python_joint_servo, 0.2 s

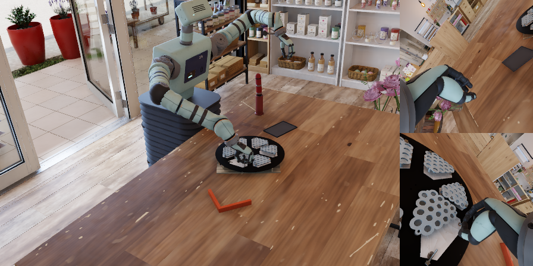R joints 84 72 -95 85 90 -33 32, 613 -330 39, -4 -1 -100, 96 27 -4, 0, tips 14 31 90, 17 45 91, 5 38 54. L joints 58 106 -28 121 115 -76 55, 469 332 295, 0 0 -100, -98 18 0, 10, tips 13 -27 105, 18 -51 105, 3 -50 105. Torso joints 187. Base. Camera 1396 -1574 1007, -55 68 -48, 80 60 -7
right.servo_j([1.463, 1.261, -1.656, 1.479, 1.575, -0.573, 0.567])
right.gripper.move(0.000)
right.move_thumb(0.014, 0.031, 0.090)
right.move_index(0.017, 0.045, 0.091)
right.move_middle(0.005, 0.038, 0.054)
left.servo_j([1.010, 1.842, -0.485, 2.119, 2.000, -1.326, 0.951])
left.gripper.move(0.010)
left.move_thumb(0.013, -0.027, 0.105)
left.move_index(0.018, -0.051, 0.105)
left.move_middle(0.003, -0.050, 0.105)
torso.move(0.187)
base.move(0.000, 0.000, 0.000)

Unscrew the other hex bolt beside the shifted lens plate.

right.servo_j([1.389, 1.253, -1.548, 1.395, 1.925, -0.604, 0.019])
right.move_thumb(0.016, 0.035, 0.088)
right.move_index(0.017, 0.040, 0.089)
left.servo_j([1.011, 1.842, -0.485, 2.119, 2.000, -1.327, 0.953])
left.move_thumb(0.013, -0.028, 0.105)
